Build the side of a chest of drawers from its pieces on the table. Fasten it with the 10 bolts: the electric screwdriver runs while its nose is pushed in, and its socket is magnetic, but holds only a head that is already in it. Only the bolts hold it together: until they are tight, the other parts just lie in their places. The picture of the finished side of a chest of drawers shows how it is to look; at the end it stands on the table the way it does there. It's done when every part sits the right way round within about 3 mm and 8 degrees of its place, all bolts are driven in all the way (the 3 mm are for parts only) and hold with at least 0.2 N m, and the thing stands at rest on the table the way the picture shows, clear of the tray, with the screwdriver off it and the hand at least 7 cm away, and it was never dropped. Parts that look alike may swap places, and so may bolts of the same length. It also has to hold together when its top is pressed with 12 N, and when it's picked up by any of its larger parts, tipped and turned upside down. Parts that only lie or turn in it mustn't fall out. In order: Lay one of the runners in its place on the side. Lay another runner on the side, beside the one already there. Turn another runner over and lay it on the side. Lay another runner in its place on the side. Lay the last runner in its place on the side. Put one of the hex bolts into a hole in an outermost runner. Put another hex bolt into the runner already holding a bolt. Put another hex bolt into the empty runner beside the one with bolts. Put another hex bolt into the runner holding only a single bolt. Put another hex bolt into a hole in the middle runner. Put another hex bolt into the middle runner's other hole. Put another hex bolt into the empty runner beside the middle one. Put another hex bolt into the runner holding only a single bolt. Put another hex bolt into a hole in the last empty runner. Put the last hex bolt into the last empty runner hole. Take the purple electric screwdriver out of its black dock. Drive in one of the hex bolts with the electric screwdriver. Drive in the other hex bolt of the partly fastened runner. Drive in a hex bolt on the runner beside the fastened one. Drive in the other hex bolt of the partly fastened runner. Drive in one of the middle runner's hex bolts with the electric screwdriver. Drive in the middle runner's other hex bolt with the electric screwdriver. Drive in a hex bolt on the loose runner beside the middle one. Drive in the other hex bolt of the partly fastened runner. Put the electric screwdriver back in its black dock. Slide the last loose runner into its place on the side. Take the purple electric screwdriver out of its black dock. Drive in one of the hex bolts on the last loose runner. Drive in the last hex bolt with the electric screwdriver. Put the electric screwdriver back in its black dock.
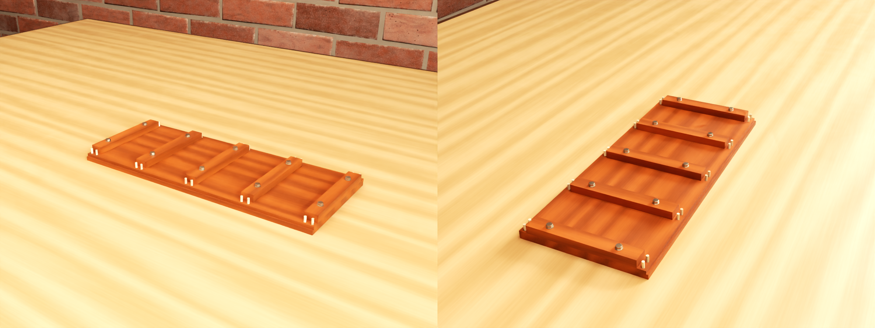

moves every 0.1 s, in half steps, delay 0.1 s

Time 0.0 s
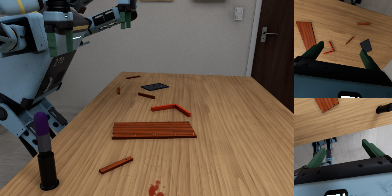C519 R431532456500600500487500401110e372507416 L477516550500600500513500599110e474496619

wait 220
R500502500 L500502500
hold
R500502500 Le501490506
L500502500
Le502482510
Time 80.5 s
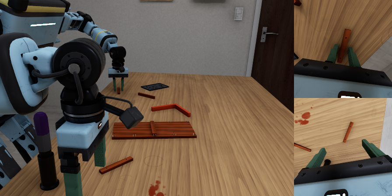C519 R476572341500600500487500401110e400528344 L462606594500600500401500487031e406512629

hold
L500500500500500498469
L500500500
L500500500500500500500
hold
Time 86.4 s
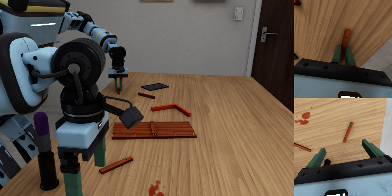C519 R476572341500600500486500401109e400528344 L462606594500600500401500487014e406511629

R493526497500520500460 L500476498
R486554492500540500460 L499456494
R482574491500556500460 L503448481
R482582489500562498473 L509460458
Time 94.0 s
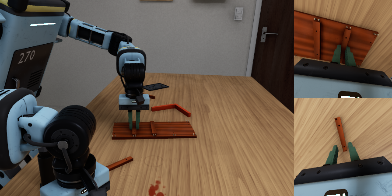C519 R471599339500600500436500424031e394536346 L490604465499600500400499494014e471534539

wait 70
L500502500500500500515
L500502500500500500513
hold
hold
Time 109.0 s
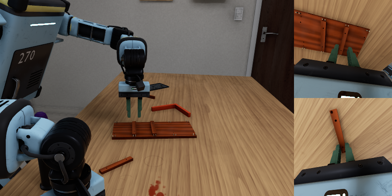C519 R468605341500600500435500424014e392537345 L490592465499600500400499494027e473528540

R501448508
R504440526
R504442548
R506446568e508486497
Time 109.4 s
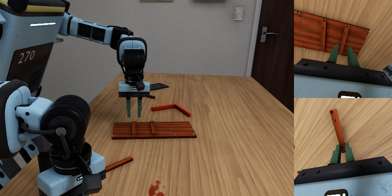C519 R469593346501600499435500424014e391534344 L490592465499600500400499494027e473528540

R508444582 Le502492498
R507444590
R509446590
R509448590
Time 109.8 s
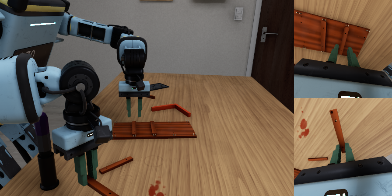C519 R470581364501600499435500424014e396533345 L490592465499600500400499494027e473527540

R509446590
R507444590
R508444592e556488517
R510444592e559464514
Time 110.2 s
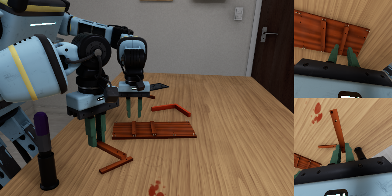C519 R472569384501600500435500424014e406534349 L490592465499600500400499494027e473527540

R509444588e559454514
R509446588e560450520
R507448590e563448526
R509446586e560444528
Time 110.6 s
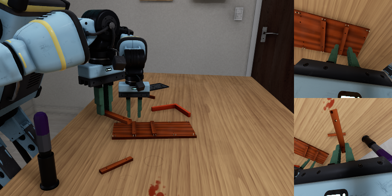C519 R474558403501600500435500424014e420523353 L490591465499600500400499494027e473526540

R507452578e554446529
R506462560e541454523
R504480536
R503490516e509484507
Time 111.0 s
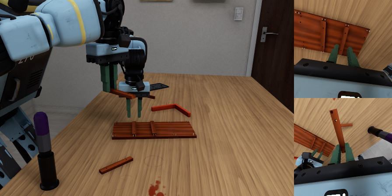C519 R476550416500600500435500424014e429514358 L490592466499600500400499494027e473527540

hold
hold
hold
hold
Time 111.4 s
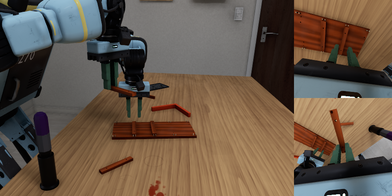C519 R476549417501600500435500424014e429513358 L490592465499600500400499494027e473527540

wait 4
B500498500
B500493500
B500487500
B500480500
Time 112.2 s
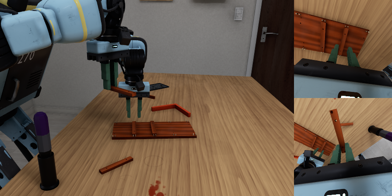C519 R476549415501600500435500424014e429513355 L490592463499600499400499494027e473527537

B500474500
B500470500
B500467500
B499466500
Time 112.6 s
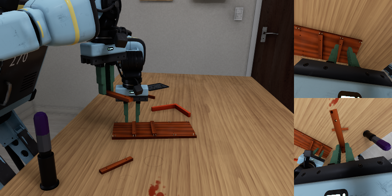C519 R474549402501600500435500424014e427513343 L488592451499600500400499494027e471527525

B499466500
B500467500
B500469501
B500473501
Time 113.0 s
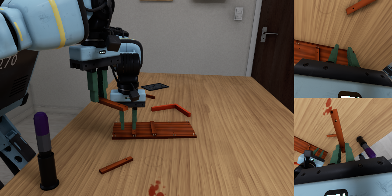C519 R472549388501600500435501424014e425513329 L486592436499600500400499494027e469527511

B500478500
B500484500
B500490500
hold
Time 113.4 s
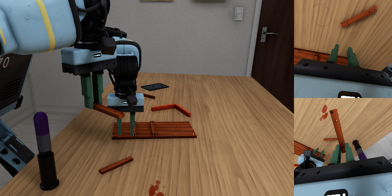C519 R471549380501600500435501424014e424513322 L485592429499600500400499494027e468527504

hold
hold
hold
hold
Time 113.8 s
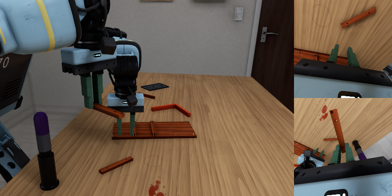C519 R471549381501600500435500424014e424513322 L485592429499600500400499494027e468527504

hold
hold
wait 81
R503500504504500499500
R509500507508502499500
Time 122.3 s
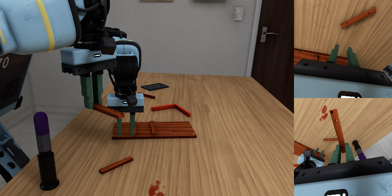C519 R471549380501600500435501424014e424513321 L485592429499600500400499494027e468527504

R521502517522506498500
R535502526536510496500
R545502535546512496500 L500498500498502500500
R550500540552512497500 L498494500492504501500
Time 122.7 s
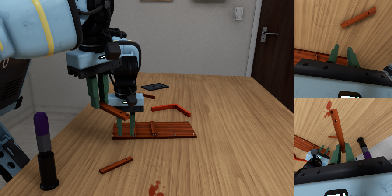C519 R477550385503598519431516429014e423517321 L485592429499600500400499494027e468527504

R550500542554514497500 L494486501480510501500
R550498540557514498500 L492478503466518502505
R542498542557512500500 L490470504456524502500
R529500542555510501500 L488464502451526500500
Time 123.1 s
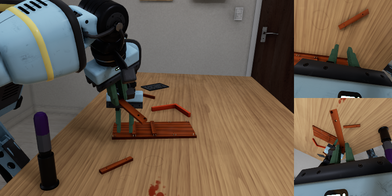C519 R487549393508582556426542448014e421526321 L484588429498598481400498504032e467529517

R515502542555510501500e479546497 L486462502449526499500
R503504542555510503500 L487460504446526495500
R491506542556508505500 L487460504446524493500
R479508542556506505500 L489458504446522491500
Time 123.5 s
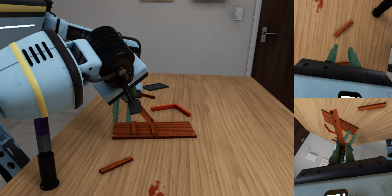C519 R490550402512554584422557474014e415537321 L481579430493584447403506523032e462535535

R463512543556506507500 L489458504445522489500
R451514545556504507500 L487458506447520487500
R445514544556502507500 L487456508447516485500
R444514542556500507500 L487456508446514483500
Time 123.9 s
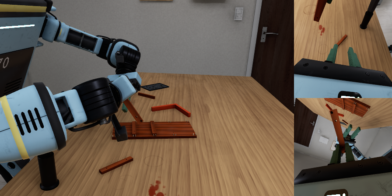C519 R482553412514516598419559502014e404554324 L478570431489558420409526531032e453544548

R448514539554500507500 L489460508451512484500
R452512537548498506500 L492466503457510487500
R466508524535498504500e459562548 L492480489470506491500
R480504514521498503500 L492496475483502495500
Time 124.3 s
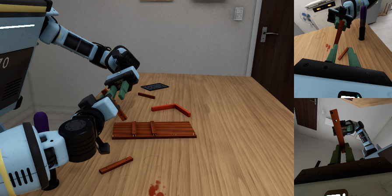C519 R471555420514481597416550522014e393570333 L477562433487530405415546526032e445553551

R491502506 L495504470
R496500503502500500500 L498506476
L498504488
R500500500
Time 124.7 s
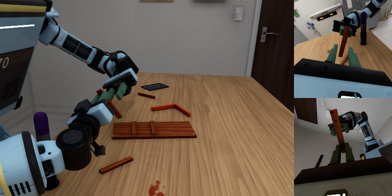C519 R469556421514475596416548525014e392572335 L476563427487526404416548524032e445556547

L498500500
hold
hold
hold
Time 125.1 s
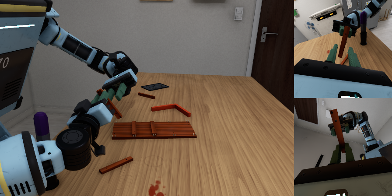C519 R469556421513475596416549525014e392572335 L475563427487526404416548524032e445556547

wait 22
L499502496
L501504492
L499506482500502500500
L498508474
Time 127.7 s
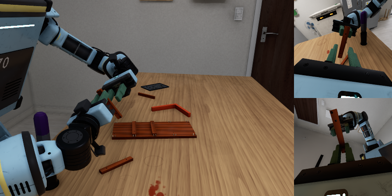C519 R469556421513475596416549525014e392572335 L475563426487526404416548525032e446556546

L498508476
L499506484
L501502492
hold
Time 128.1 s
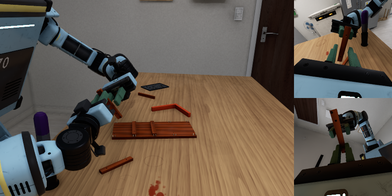C519 R469556421513475596416549525014e392572335 L475565422486526404416548525032e447557542

L500500500
L500500500500500500468
hold
L500500500
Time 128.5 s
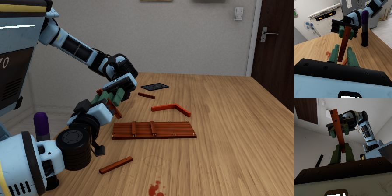C519 R469556421513475596416549525014e392572335 L475565422486526404416548525015e447557542

hold
hold
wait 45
R500500500500500500516
hold
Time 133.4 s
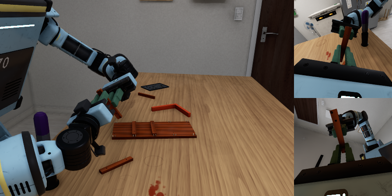C519 R469556421513475596416549524021e392572335 L475565422486526404416548525014e447557542

hold
hold
Re497506507
R501502494 L501498508
R505504483e493506507 L503496518
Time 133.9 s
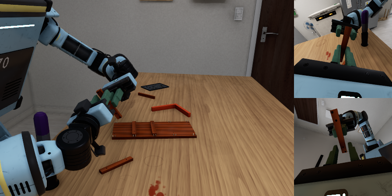C519 R469556420513475596416549524030e392572336 L475565422486526404416548525014e446557543

R512506463498500500500 L503498528507498503500
R521506448494500501500e505492491 L502506534515498506500
R533500446480500503500 L498522537528496509500
R540494450466500506500 L495536541541492513500e523440528
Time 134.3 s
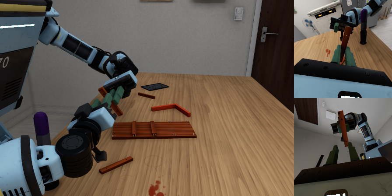C519 R473557412514478597416549523030e393570333 L475565428487533406414544527014e447552548

R545486454456500505500 L496542547549488516500
R545488456448500507500 L497546551554486517500
R543486454444500508500 L497546553556482517500
R542486450444500508500 L495546554555480515500
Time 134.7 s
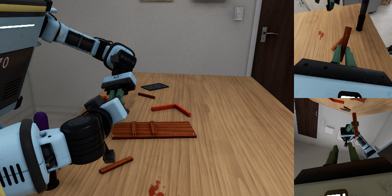C519 R482554402514512598413550506030e403553323 L474575438489563423408522531014e452539552

R536488447444500506500 L495544554555478511500
R528490449444500506500 L495542554554478509500
R518490450444500508500 L495542556554476507500
R508492450444500508500 L493542556554474507500
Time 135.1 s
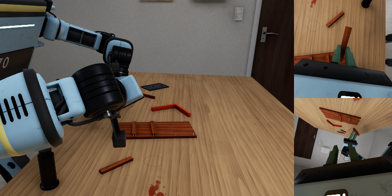C519 R489552391512551585411543486030e412538319 L473584450494588452402504521014e456533550

R495494450444500508500 L495540556553472503500
R483494450444500508500 L495536554551474499500
R469496451444500508500 L496534545542478499500
R459498452444500506500e500446486 L498532535532482499500
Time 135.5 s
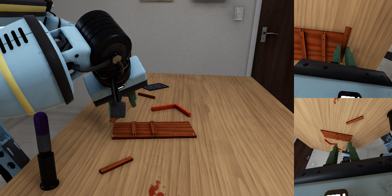C519 R487550380508582557409529472030e416527318 L472592462498599487400499501014e460531544

R453498453444500508500 L499534518520490499500e509502480
R449498452446500507500 L499536508508496499500
R452498456450500506500 L500530500
R457496463454500506500 L500518500
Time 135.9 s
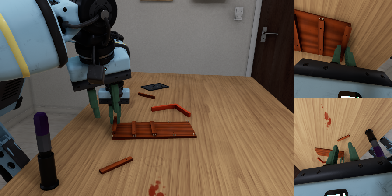C519 R477550370504598521407511464030e415518315 L472600465500600499400500494014e461533541

R471496474468500505500e504476501 L500506498500500500500
R485498484482498503500
R495500493
R498502498498500502500
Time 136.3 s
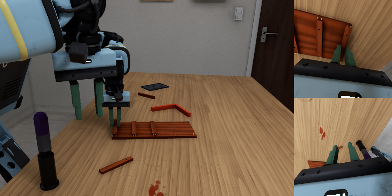C519 R472549365501600500407501462030e415515315 L472601465500600499400500494014e460533540

hold
hold
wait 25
L498502502
hold
